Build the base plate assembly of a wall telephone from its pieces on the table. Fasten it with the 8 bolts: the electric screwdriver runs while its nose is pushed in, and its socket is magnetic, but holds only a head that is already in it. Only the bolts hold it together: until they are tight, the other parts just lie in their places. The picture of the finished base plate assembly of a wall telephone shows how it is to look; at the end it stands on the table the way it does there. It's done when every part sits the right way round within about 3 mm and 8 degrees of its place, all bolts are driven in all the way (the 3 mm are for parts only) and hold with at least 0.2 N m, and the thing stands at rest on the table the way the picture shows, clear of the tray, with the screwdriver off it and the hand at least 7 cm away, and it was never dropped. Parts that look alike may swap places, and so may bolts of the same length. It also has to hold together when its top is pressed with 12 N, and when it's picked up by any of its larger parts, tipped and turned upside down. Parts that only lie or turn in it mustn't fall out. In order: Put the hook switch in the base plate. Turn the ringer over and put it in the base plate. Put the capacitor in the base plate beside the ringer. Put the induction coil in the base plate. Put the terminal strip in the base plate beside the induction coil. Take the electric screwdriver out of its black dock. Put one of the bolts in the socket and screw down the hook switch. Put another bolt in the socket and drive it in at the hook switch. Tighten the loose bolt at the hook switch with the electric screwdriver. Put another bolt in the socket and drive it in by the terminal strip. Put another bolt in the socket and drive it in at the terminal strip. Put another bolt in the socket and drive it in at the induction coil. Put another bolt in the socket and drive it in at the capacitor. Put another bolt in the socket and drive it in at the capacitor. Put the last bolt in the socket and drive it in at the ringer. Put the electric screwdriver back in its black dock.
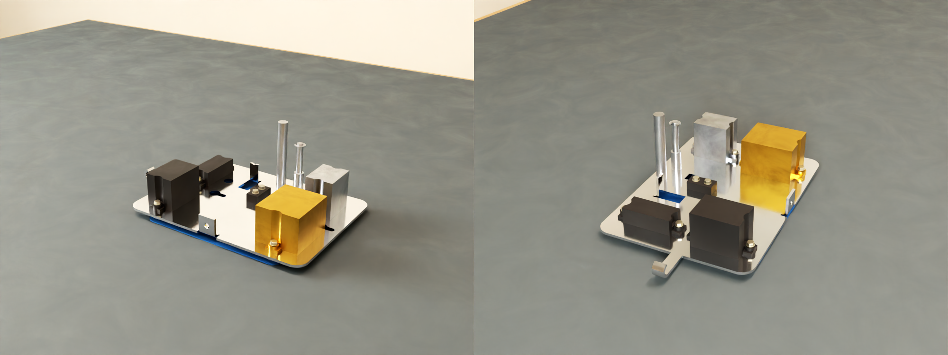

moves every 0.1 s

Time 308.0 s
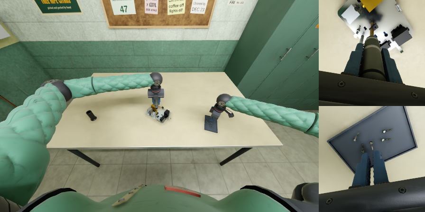C548 R599673367499600501444500417007e680582275 L491647387500600499600500501030e373582344 E499547

L499495499
L499492499
L499488499
L499484499
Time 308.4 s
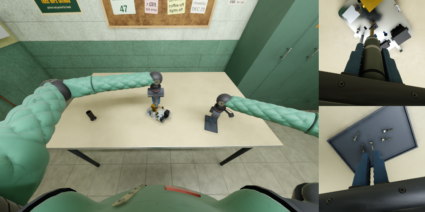C548 R599673366499600501444500417007e680582275 L491645387501600499600500501030e372581344 E499547

L499485498
L499488497
L499492498
hold
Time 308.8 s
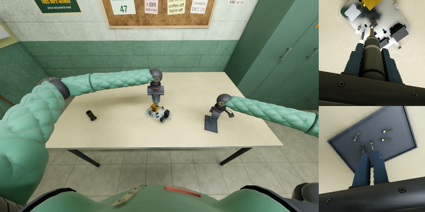C548 R599673366499600501444500417007e680582275 L491640387500600499600500501030e372579344 E499547

hold
hold
L499498499
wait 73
R499500499
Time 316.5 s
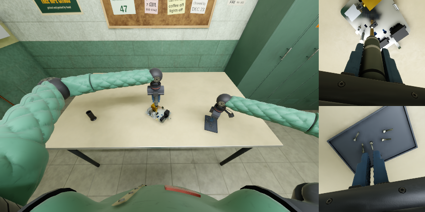C548 R599673366499600501444500417007e680582275 L491640387500600499600500501030e372579344 E499547

R499502499
R499506499500501500500
R499509499500502500500
R499511499
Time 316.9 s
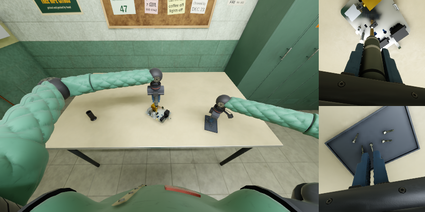C548 R599676366499600501444500417007e680584275 L491640387500600499600500501030e372579344 E499547

R499510499
R499508499
R499505498
R499503498
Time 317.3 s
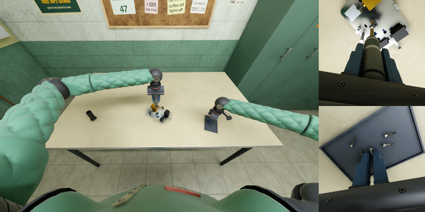C548 R599681366499600501443500418007e679585276 L491640387500600499600500501030e372579344 E499547

R499501498500501500500
hold
hold
R499498499500500500497
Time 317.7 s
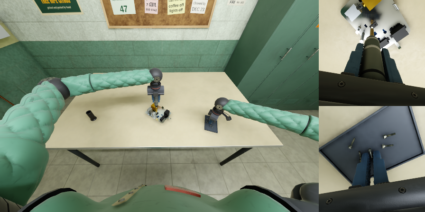C548 R599681366499600501442500418007e679586276 L491640387500600499600500501030e372579344 E499547

hold
hold
hold
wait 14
R500497500 L502496501
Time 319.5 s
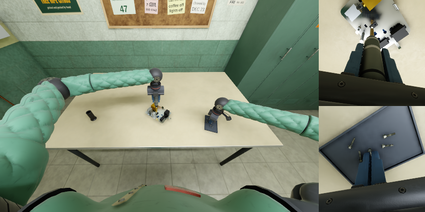C548 R599681366498600501442500418002e679586276 L491640387500600499600500501030e372579344 E499547

R499494500 L507493504
R498489500 L516488509
R496486501499502501500 L525485512e530494516
R490485503496507504500 L532482515
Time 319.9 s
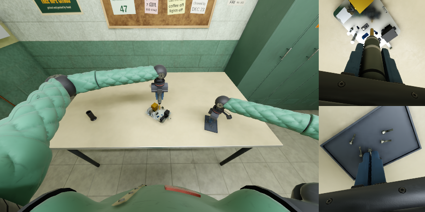C548 R598678367497600500440498420002e679585276 L499636391500600499600500501030e378578348 E499547

R482485507493513508500 L537480517
R472489512489520511500 L539480517
R465492516485524513500 L539480516
R460493517481526513500 L537480516e543491515
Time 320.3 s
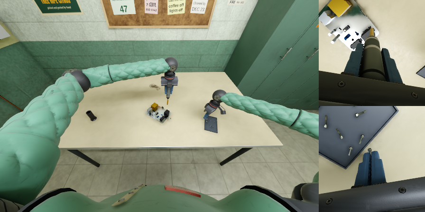C548 R586674372479597485422474443002e675589283 L516629399500600499600500501030e394575355 E499547

R459493517480527513500 L533482514
R460493517478526511500e474522532 L526487511
R461494518476525510500 L520493508
R461493519475523509500 L511496506
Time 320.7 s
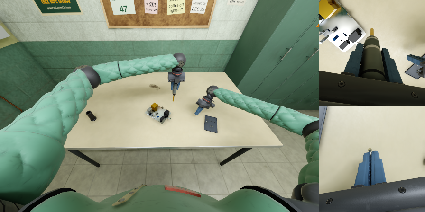C548 R569672380455583467415449488002e665597294 L526626403500600499600500501030e406572358 E499547

R460494518474523508500 L504498502
R461494517472521507500e466523531
R461494516470520506500 L499498498
R462492516469518505500
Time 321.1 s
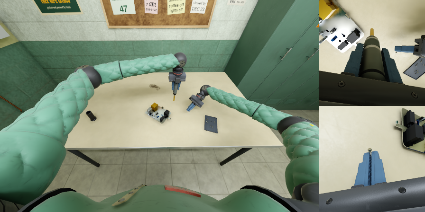C548 R553670388436560453424447536002e653606305 L527626404500600499600500501030e408572358 E499547

R462491517469516504500
R462490518468513504500
R461491519466511503500e453521531
R461491519466509503500
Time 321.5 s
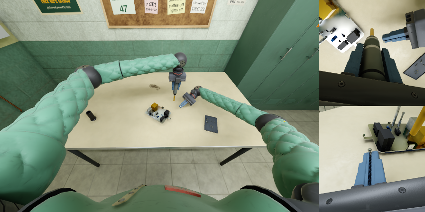C548 R538666396424531443436470570002e638614316 L527626404500600499600500501030e408571358 E499547

R464491519468507502500
R470495515472505501500
R478500511478504501500e461512518
R488502505487502501500
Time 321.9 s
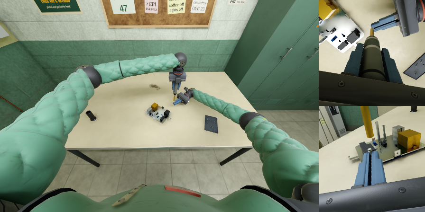C548 R527666403419507441441498581002e624621323 L527626403500600499600500501030e409572358 E499547

R494502502494501501500
hold
R499500499
hold
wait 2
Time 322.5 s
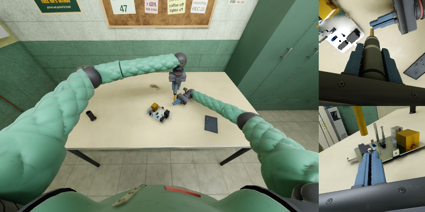C548 R526667403419505442441499581002e621622324 L527626403500600499600500501030e409572358 E499547

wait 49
L499499499
L498500499
L498504499
L498507499
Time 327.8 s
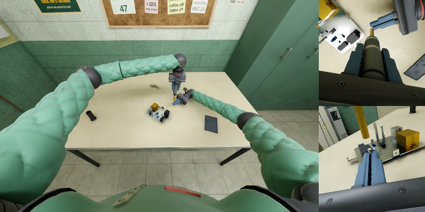C548 R526667403419505442441499581002e621622324 L527627404500600499600500501030e408572358 E499547

L498508499
L498506499
L498503499
L499501499
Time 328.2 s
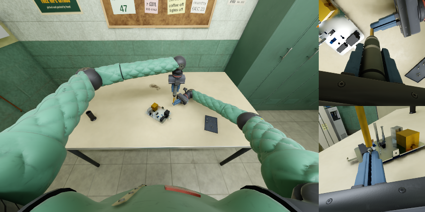C548 R526667403419505442441499581002e621622324 L527630404500600499600500501030e408574358 E499547

L499500499
L499501498
L499501498
L499501498
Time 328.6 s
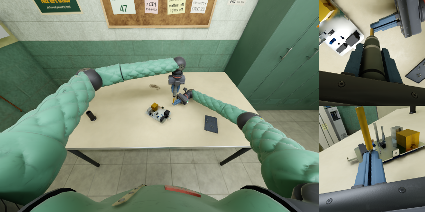C548 R527667403419505442442499581002e621622324 L527632404500600499600500501030e408575357 E499547

L499500499
L499501499e506501501
L499502499
L499502499
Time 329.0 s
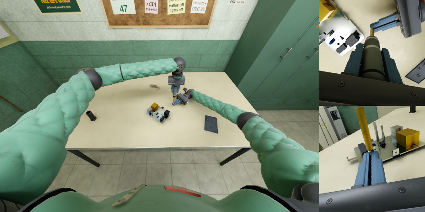C548 R526667403419505442442499581002e621622324 L527633404501600499600499501030e408575358 E499547

L499503499
R499496499 L499503499
L499504498
hold
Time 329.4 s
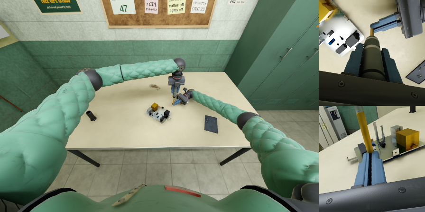C548 R526667403419506442442499581003e621622324 L527634404500600499600500501030e408575357 E499547

hold
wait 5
L499499499
L499497499
hold
